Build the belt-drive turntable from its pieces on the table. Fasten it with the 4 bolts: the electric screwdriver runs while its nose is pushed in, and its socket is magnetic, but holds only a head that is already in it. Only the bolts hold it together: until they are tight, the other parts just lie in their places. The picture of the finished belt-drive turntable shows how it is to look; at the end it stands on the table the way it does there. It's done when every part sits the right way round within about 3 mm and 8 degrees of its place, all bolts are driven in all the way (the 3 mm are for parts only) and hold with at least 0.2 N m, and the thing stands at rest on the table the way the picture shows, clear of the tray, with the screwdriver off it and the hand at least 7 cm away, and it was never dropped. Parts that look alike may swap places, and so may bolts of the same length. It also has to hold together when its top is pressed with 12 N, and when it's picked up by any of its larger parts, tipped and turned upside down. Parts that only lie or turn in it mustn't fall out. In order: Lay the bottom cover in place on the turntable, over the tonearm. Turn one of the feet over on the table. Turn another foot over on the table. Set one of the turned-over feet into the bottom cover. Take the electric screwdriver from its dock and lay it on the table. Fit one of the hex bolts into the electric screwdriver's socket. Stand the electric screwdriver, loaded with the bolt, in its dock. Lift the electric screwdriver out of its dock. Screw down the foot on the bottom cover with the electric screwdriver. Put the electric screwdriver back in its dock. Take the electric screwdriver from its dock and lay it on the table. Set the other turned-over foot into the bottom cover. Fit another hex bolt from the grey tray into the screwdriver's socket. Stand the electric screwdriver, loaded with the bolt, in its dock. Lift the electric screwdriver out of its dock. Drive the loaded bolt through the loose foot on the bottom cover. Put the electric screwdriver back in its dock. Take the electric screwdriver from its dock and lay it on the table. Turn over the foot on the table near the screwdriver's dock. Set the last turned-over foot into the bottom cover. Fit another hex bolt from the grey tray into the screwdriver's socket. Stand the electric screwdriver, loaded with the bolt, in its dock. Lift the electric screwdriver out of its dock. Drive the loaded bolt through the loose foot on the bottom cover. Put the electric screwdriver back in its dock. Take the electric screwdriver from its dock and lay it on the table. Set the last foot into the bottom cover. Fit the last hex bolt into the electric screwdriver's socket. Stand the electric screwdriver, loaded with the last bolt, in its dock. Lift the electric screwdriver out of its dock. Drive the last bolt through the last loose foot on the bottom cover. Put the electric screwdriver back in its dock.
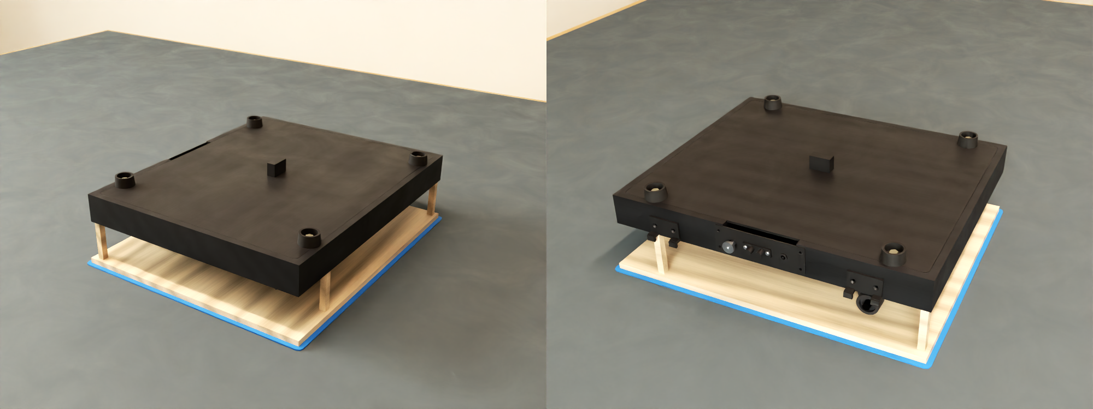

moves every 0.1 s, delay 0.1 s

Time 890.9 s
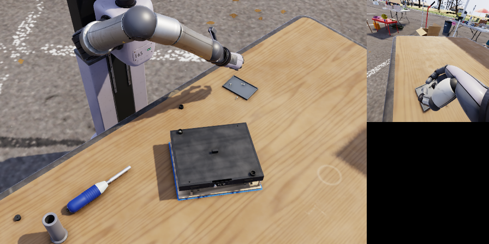C550 R546729514488580558599515500004t514527591i515551592m506536562r492534556e474649459

R490511493493495507500e499514484
R493512488491497505500e499514484
R498512483490500504500e499514485
R502510480489502501500e499514486
